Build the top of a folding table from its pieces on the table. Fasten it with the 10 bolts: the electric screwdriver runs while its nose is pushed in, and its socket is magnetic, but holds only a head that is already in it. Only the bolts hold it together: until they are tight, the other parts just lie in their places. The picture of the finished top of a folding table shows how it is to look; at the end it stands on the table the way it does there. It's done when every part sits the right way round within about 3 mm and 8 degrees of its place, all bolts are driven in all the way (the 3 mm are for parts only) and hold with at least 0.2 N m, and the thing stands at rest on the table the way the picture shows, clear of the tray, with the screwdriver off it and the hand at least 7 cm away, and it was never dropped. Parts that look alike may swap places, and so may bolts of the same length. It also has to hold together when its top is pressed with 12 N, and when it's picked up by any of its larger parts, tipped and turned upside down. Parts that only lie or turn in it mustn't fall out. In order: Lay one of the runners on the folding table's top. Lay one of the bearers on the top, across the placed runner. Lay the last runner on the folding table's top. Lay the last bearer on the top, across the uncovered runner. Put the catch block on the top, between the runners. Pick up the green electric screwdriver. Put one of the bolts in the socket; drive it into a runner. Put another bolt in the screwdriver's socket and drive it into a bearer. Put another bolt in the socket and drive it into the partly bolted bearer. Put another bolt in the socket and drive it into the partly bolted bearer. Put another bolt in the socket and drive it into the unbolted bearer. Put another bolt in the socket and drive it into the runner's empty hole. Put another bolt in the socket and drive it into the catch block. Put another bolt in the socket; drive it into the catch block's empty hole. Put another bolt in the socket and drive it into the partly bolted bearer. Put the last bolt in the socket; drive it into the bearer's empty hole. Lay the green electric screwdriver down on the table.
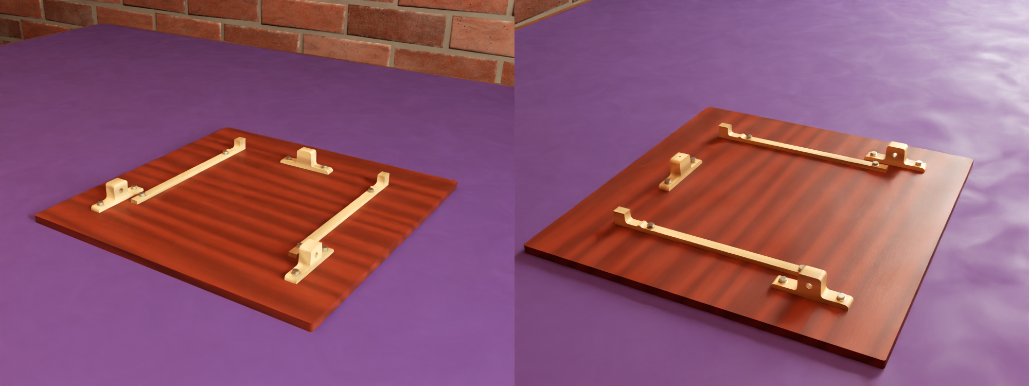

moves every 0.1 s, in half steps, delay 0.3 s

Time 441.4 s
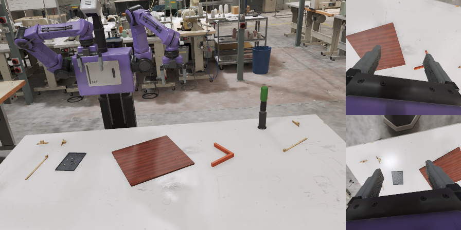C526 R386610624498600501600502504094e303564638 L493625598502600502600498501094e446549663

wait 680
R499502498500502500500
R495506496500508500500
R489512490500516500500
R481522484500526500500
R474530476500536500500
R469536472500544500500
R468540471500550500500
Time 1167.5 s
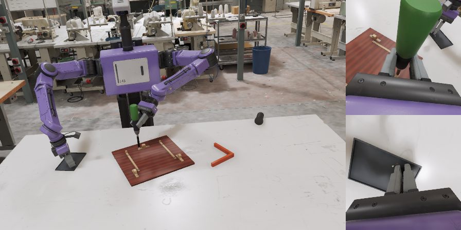C526 R364701540519598511545501411020e333604606 L441665567444547431423500563031e539609644

R499490498499502503500
R498484497497506507500
R493484497495512515500
R491490496494518525503
R485496495494524532500e533468496
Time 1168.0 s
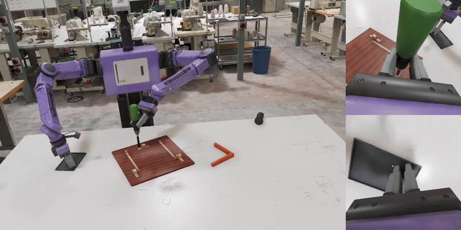C526 R364701540519598511545501411012e333603606 L441665567444547431423500563031e539609644

R484498493493526538497
R482500494491530539500
R482500494490530541500
R481498495489530542500
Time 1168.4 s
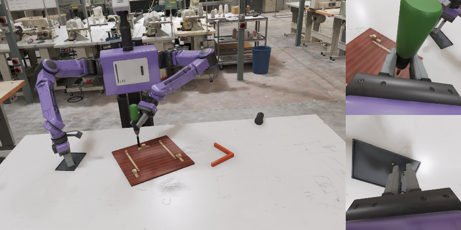C526 R362699540507600507536504407015e337598606 L441665567444547431423500563031e539609644

R481498495490530541500
R483496496490526537500
R486496497491524531500
R489496497494518525500
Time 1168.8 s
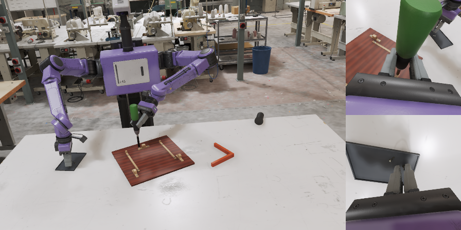C526 R359699539486599502519505402010e348593604 L441665567444547431423501563031e539609644

R492498498495512519500e531500493
hold
hold
hold
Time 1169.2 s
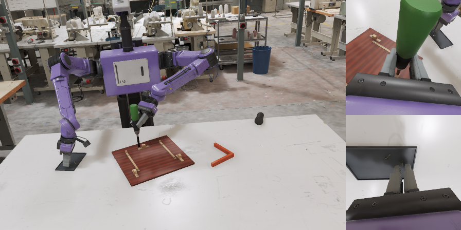C526 R357698539471596500506502400010e356592603 L441665567444547431423500563031e539609644

hold
hold
hold
hold
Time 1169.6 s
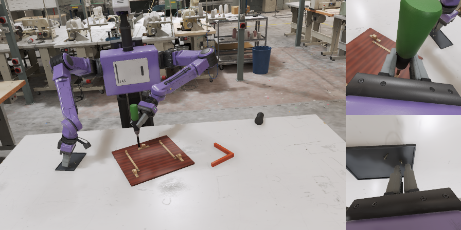C526 R356698539467594500504502400010e357592602 L441665567444547431423501563031e539609644

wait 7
L501504502
L500504504
L501504506
hold
hold
hold
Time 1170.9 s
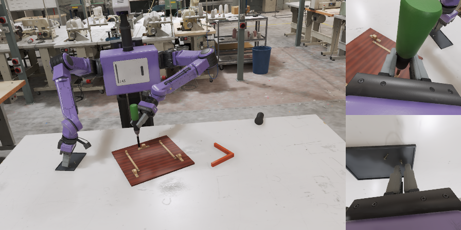C526 R356698539467594500505502400010e357592602 L441665568444547431422500563031e540609645

hold
hold
hold
hold
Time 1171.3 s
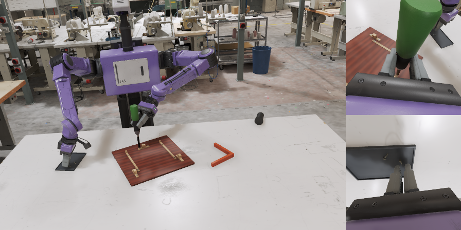C526 R356698539467594500505502400010e357592602 L441666568444547431423501563031e540610645

hold
hold
hold
hold
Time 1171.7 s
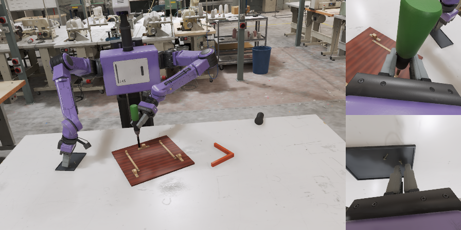C526 R356698539467594500505502400010e357592602 L441666568444547431423501563031e540610645

hold
hold
hold
L500498500
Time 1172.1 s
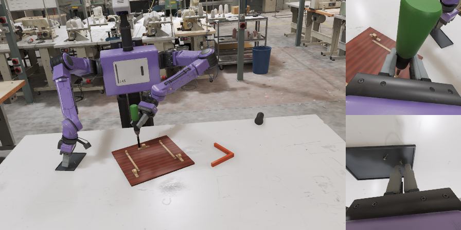C526 R356698539467594500505502400010e357592602 L441666568444547431423501563031e540609645

L501498497
hold
hold
L500498500
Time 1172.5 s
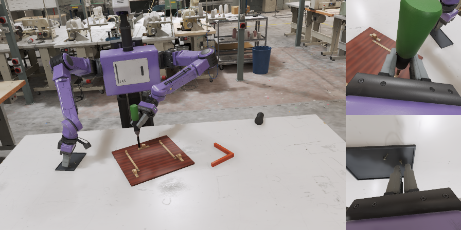C526 R356698539467594500505502400010e357592602 L441666568444547431423500563031e540609645

hold
hold
hold
hold
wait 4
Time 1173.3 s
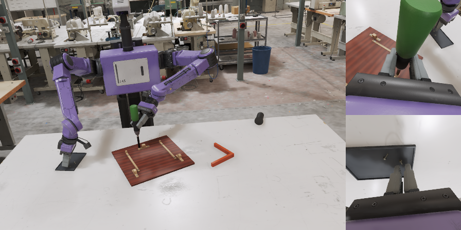C526 R356698539467594500505502400010e357592602 L441666567444547432423500563031e539609644

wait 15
R499504503500496500500 L500504500
R498508504502490499500 L500512500
R498512504502488499500 L500516500
R498514501 L501516502
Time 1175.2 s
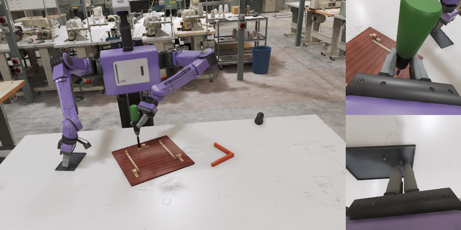C526 R356698539467594500505502400010e357592602 L441666567444547432423500563031e539609644

R500514500
R501512497 L500514500
R501508497
L500510500
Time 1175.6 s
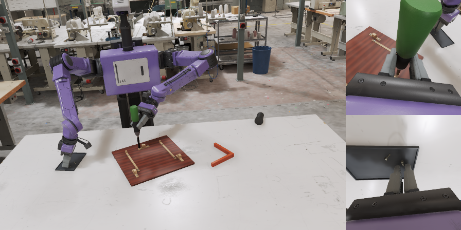C526 R356700539468595499510503401010e356593602 L441667568444547431423501563031e539611644

L500510500
R499504498500500500490
hold
hold
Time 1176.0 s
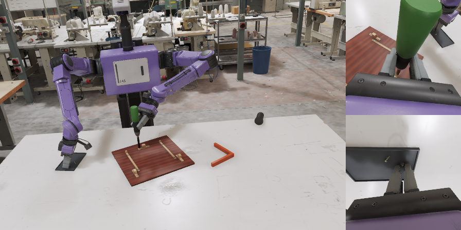C526 R356700539467595499510502401010e357593602 L441667568444546431423501563031e540612644

hold
hold
hold
L499510498
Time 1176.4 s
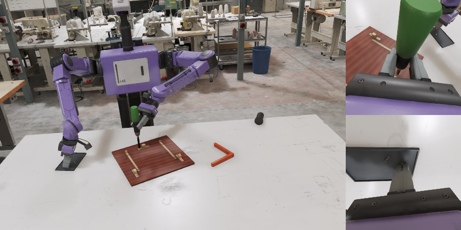C526 R356700539468595499510502401002e357593602 L441667568444546431422501563031e540612644

hold
hold
R500498500
R502490499 L499510498
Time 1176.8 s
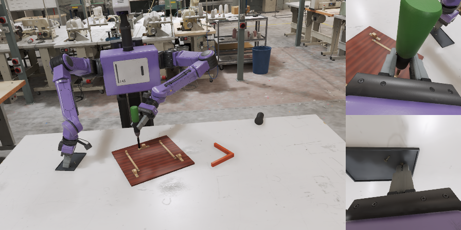C526 R356700539468595499510502401002e357593602 L441668568444546431422501563031e540612644

R500478500
R502466499 L502510499
R500464500
R499468498
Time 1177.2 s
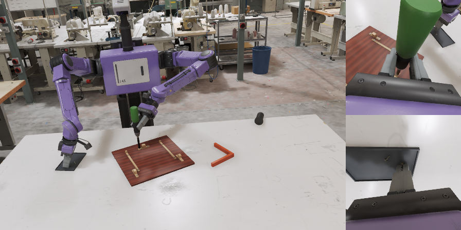C526 R356699539467595499510502401002e357592602 L441668568444547431423501563031e539611644

R499478498 L500510500
L499512498
hold
hold
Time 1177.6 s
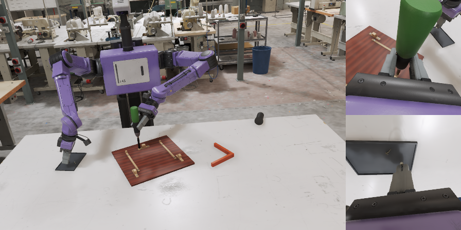C526 R356694539468595499510502401002e356589604 L441668568444546431423501563031e540612644

hold
hold
hold
hold
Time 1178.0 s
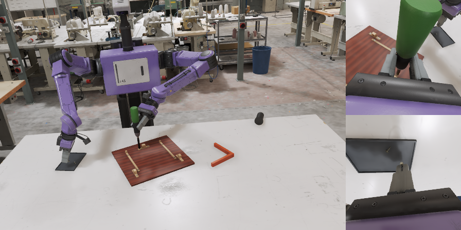C526 R356693539467595499510502401002e356588604 L441668568444547431423501563031e539612644

hold
hold
hold
hold
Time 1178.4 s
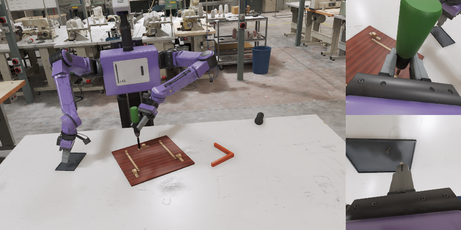C526 R356693539467595499510502401002e356588604 L441668568444547431422501563031e539612644

R500500500
hold
hold
hold
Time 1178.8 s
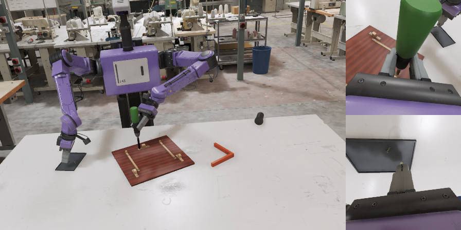C526 R356693539467595499510502401002e356588604 L441668568444547431422501563031e539612644

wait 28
R502496499
R503480501
R516468507501500494500
R542464519501500483500e478472521
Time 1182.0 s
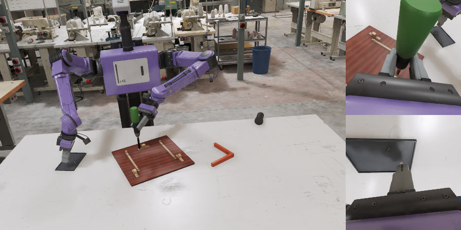C526 R356693539467595499510502401002e356588604 L441668568444547431423501563031e539612644

R572472533503502470500
R597484543504502460500
R614494551503502456500e459486518
R625502554503502451500
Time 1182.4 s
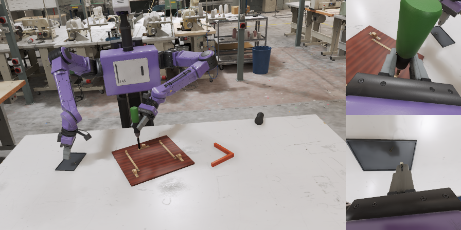C526 R361688542474597499510502401002e354584607 L441668568444547431423501563031e539612644

R630504558503504448500
R630502558505504447500
R629498559505502447500e458512508
R630496558503502448500
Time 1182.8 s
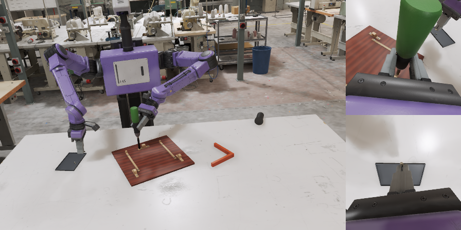C526 R382689551501600501509501400002e348582609 L441668568444547431423501563031e539612644

R629496556503502448500
R628498555503502448500e462534495
R626498556505502447500
R626498556505502447500
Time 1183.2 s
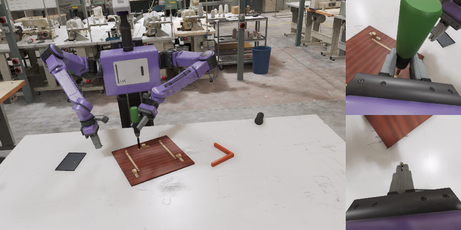C526 R399688559524597502508500400002e343584610 L441668568444547431423501563031e539612644

R619500551504504450500
R603512544501504457500
R580528535502502466500
R550548523501502478500
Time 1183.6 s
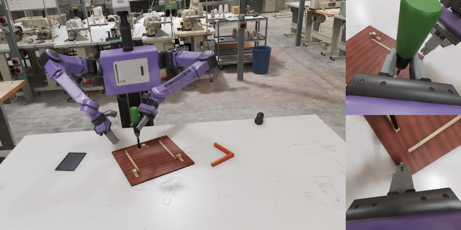C526 R421689569552585504507501400002e339590608 L441668568444547431423501563031e539612644

R525558510
R511554503500502493500
R503544501e498540489
R500532500
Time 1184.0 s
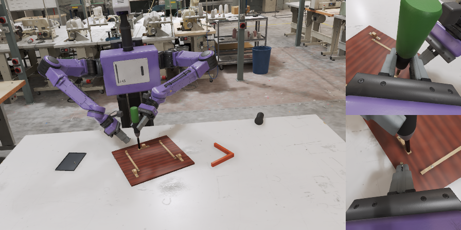C526 R429694572561579504506500400002e339598605 L441668568444547431423501563031e539612644

R499524498500500500500
hold
hold
hold
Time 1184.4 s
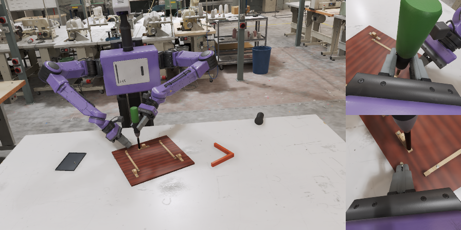C526 R430700573563578504506500400002e339603604 L441668568444547431423501563031e539612644

hold
hold
hold
hold
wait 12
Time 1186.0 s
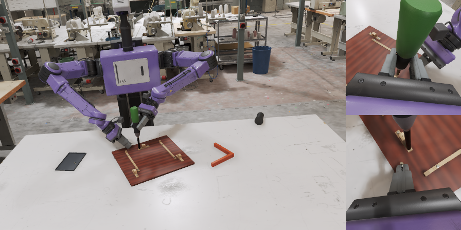C526 R430700573563578504506500400002e339603604 L441668568444547431423501563031e539612644

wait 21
L502504499502496499500
L502494499
L502480499502496499500
R499504498 L502466499
R499492498 L502448499
R500480500 L501438502
R501468502 L498442501
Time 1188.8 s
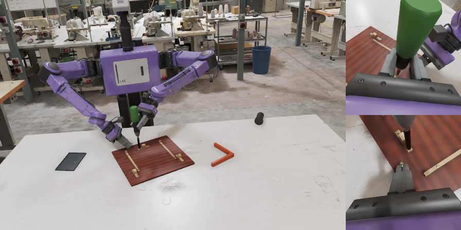C526 R430700573563578504506500400002e338603604 L441666567446547430421501562031e539611644

R501466502 L498454501
R501476502
L500486500
L500494500
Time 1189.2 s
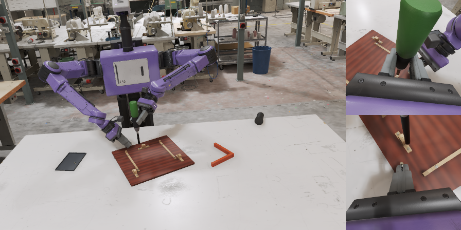C526 R430696572562578504506500400002e338600605 L441658567446548430421501562031e539603646

hold
hold
hold
hold
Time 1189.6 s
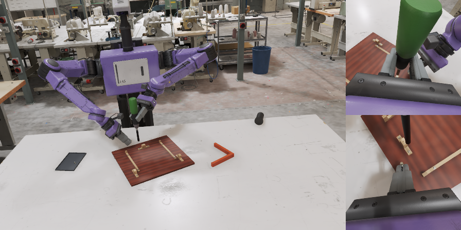C526 R430695572562578504506500400002e338599605 L441656567446548430421501562031e539602646

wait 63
R500494500 L501494502
R500482500499500498500 L500488500
R503470493499502494500 L499478498501498502500
R506464482499506487500 L497468495501494502500
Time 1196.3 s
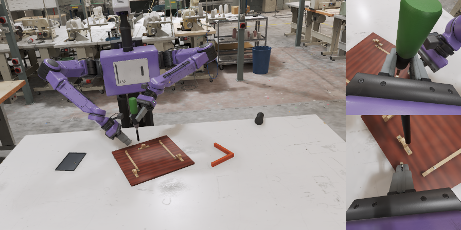C526 R430694572562578504506500400002e338599605 L441656567446547430421501562031e539602646

R512464469500512477500 L494458487500490500500
R514468458499516468500 L489452479498484501500
R517474452498518463500 L485448472498480501500
R518476449497518462500 L482444467498476501500
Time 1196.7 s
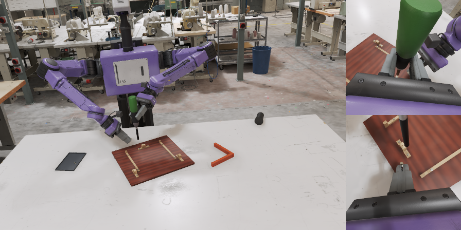C526 R431690570567575502504499400002e335599606 L441652567448548429420500560031e538599646

R516476450496518463500 L482442464500474500500
R513478457496518467500 L482446464500474500500
R508482464498516473500 L484456467500476500500
R506486472499512479500 L488472472498480501500
